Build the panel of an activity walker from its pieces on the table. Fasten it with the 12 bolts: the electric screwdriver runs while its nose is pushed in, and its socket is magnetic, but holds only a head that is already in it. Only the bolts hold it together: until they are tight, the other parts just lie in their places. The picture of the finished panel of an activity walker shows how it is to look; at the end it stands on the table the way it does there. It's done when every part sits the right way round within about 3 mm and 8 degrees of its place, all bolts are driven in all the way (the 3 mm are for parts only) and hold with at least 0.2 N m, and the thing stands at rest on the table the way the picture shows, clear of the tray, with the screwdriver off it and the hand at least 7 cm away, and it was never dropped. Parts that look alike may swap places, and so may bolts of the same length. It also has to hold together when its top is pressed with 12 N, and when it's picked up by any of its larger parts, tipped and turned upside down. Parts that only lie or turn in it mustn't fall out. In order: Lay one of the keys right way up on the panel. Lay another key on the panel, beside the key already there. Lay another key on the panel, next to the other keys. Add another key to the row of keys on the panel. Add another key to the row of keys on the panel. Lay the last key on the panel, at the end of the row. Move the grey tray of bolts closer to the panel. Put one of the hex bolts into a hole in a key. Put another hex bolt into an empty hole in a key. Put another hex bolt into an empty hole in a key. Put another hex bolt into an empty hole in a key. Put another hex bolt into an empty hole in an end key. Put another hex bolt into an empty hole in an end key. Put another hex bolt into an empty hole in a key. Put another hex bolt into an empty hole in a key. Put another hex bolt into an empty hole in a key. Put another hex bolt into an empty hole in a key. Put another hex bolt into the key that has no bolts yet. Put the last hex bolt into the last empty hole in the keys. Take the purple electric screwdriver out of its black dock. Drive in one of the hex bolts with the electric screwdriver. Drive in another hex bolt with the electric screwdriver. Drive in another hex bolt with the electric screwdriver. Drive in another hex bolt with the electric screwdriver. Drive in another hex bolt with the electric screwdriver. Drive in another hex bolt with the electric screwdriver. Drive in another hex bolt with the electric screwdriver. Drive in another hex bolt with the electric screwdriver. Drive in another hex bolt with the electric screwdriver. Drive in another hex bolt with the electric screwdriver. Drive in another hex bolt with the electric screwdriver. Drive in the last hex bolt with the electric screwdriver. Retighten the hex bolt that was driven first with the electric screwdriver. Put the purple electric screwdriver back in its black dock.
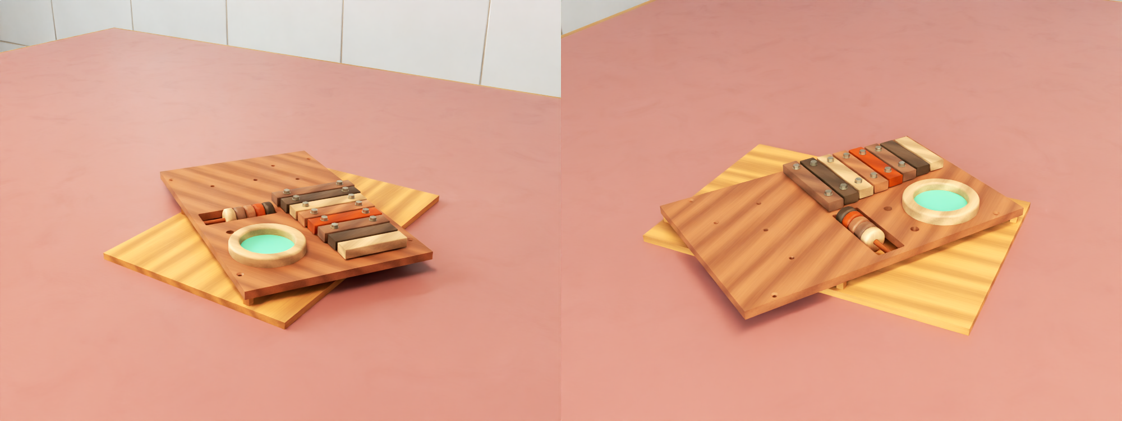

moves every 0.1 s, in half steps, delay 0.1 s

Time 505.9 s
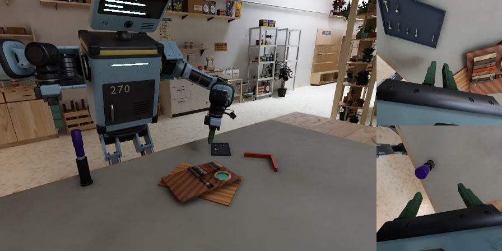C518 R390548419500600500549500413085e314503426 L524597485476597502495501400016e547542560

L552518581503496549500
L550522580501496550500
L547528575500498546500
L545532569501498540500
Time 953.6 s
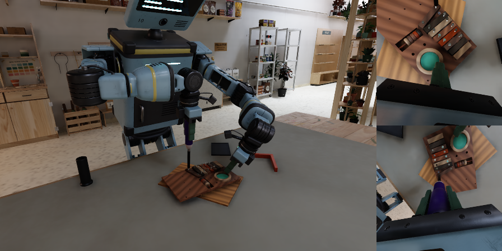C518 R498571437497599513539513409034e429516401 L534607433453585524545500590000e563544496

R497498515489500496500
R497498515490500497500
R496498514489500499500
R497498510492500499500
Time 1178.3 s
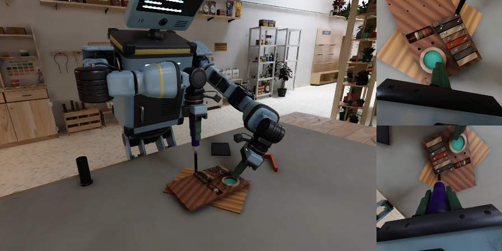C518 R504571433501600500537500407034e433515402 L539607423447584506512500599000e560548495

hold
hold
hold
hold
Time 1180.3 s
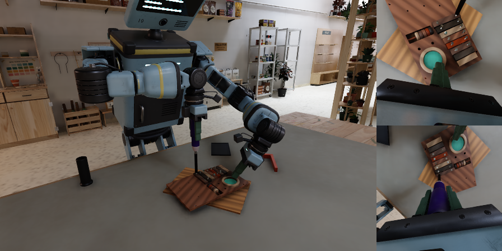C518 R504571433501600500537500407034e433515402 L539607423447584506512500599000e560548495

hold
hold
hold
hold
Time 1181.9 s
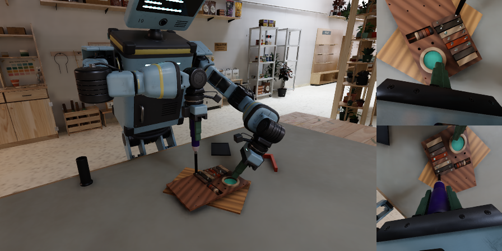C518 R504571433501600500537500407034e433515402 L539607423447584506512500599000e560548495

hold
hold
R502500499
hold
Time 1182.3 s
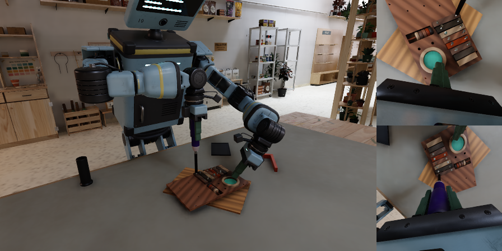C518 R504571433501600500537500407034e433515402 L539607423447584506512500599000e560548495

hold
R502502499
hold
R502504499
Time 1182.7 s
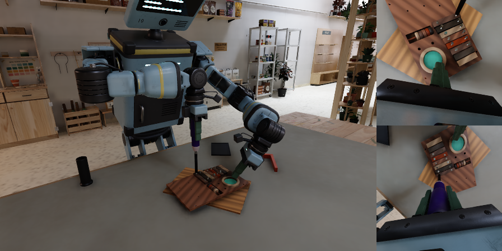C518 R504571433500600500537500407034e434515402 L539607423447585506512500599000e560548495

hold
R502500499
hold
hold
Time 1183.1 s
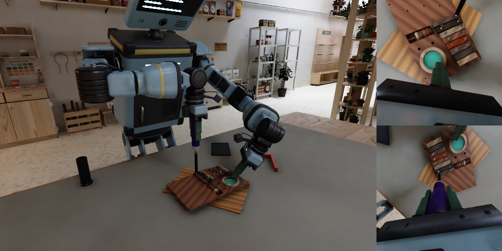C518 R504571433500600500537500407034e434515402 L539607423447584506512500599000e560548495

hold
hold
hold
hold
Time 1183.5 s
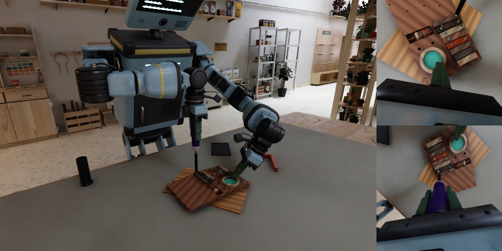C518 R504571433500600500537500407034e434515402 L539607423447584506512500599000e560548495

hold
hold
hold
hold
hold
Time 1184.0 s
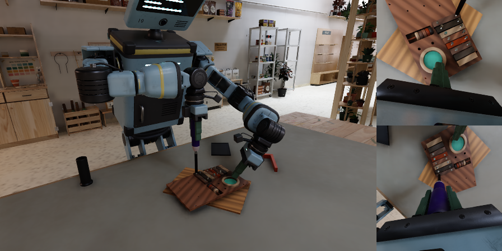C518 R504571433500600500537500407034e434515402 L539607423447584506512500599000e560548495

hold
hold
hold
hold
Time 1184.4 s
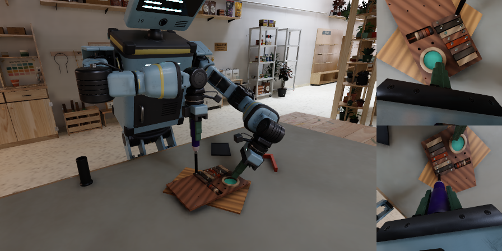C518 R504571433500600500537500407034e434515402 L539607423447584506512500599000e560548495

hold
hold
hold
hold
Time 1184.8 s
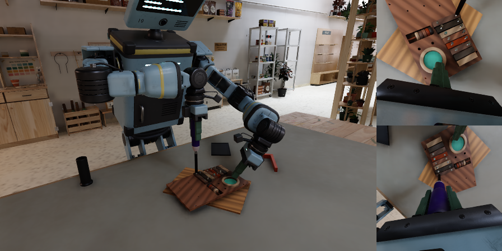C518 R504571433500600500537500407034e434515402 L539607423447584506512500599000e560548495

hold
hold
hold
hold
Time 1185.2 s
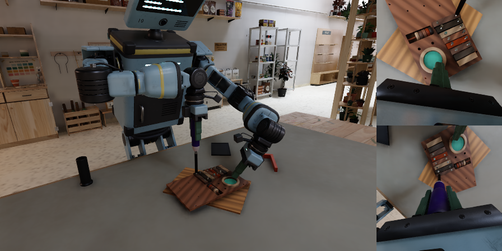C518 R504571433500600500537500407034e434515402 L539607423447584506512500599000e560548495

hold
hold
hold
hold
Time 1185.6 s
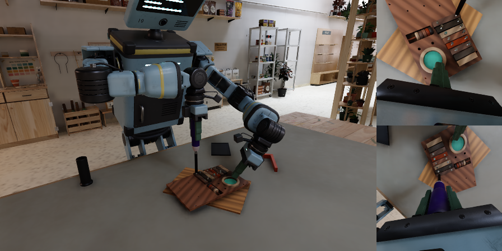C518 R504571433500600500537500407034e434515402 L539607423447584506512500599000e560548495

hold
hold
hold
hold
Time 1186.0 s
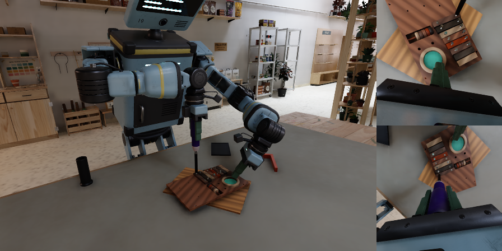C518 R504571433500600500537500407034e434515402 L539607423447584506512500599000e560548495

hold
hold
hold
hold
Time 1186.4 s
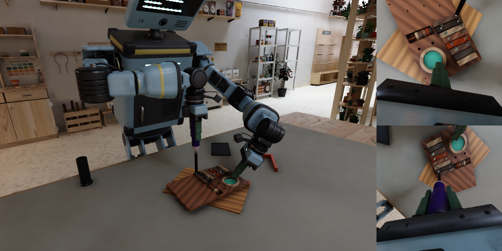C518 R504571433500600500537500407034e434515402 L539607423447584506512500599000e560548495

hold
R502498499
hold
hold
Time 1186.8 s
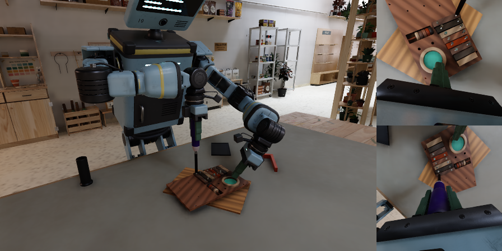C518 R504571433500600500537500407034e434515402 L539607423447584506512500599000e560548495

hold
R500500497
hold
hold
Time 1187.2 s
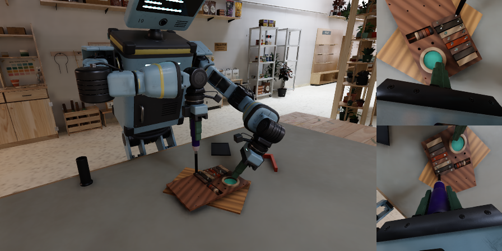C518 R504570433500600500537500407034e434515402 L539607423447584506512500599000e560548495

R500502500
hold
R500502497500494500500
R500502497500482500500
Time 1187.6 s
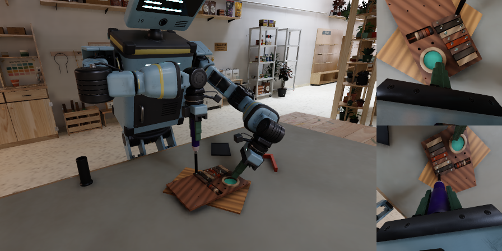C518 R504571433501600500538499407034e433515402 L539607423447585506512500599000e560548495

R502502499500484500500
R502504499500506500500
R502504499500524500500
R502500499500496500500
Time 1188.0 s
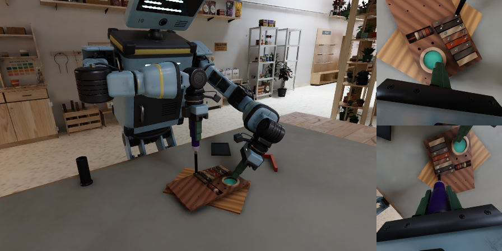C518 R504571433501600500542500409034e433515402 L539607423447585506512500599000e560548495

hold
hold
hold
hold
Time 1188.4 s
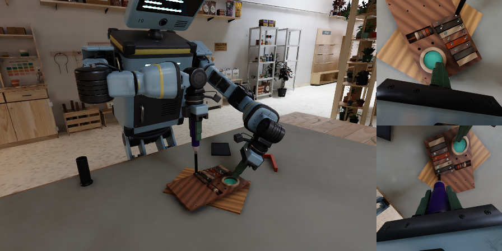C518 R504571433501600500544500410034e433515402 L539607423447584506512500599000e560548495

hold
hold
hold
hold
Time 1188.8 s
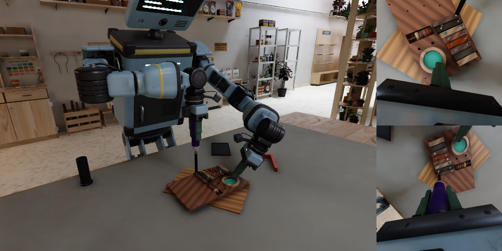C518 R504571433501600500544500410034e433515402 L539607423447584506512500599000e560548495

hold
hold
hold
hold
hold
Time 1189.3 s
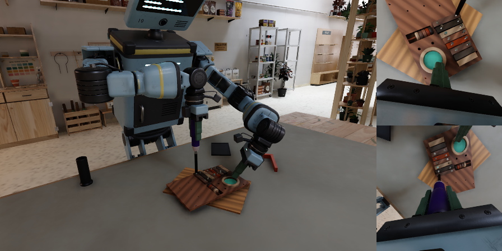C518 R504571433501600500544500410034e433515402 L539607423447584506512500599000e560548495

hold
hold
hold
hold
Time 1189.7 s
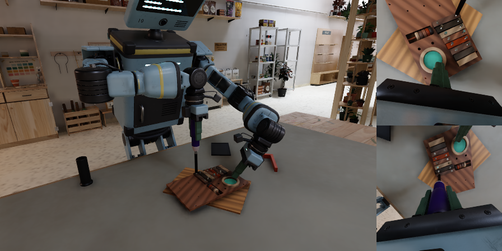C518 R504571433501600500544500410034e433515402 L539607423447584506512500599000e560548495

hold
hold
hold
hold
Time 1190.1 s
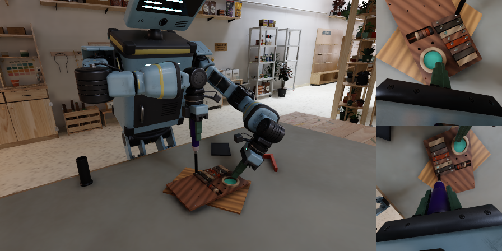C518 R504571433501600500544500410034e433515402 L539607423447584506512500599000e560548495

hold
hold
hold
hold
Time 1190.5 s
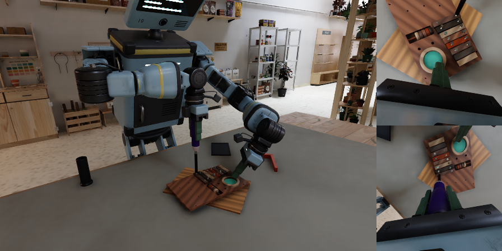C518 R504571433501600500544500410034e433515402 L539607423447584506512500599000e560548495

hold
hold
hold
hold
